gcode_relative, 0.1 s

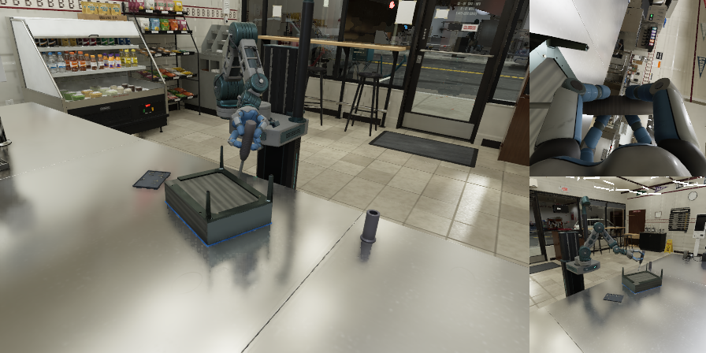R 610 361 1021, 78 58 -22, 49 -36 79, 42, tips 0 -30 155, 30 0 155, 0 31 155, -30 0 155. Base. Camera 1423 970 1358, -76 -50 -41, -57 82 5

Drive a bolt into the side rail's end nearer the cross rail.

G91 G1 X-1.4 Y-18.0 Z-2.8 A-4.0 B1.8 C3.7 S26.9
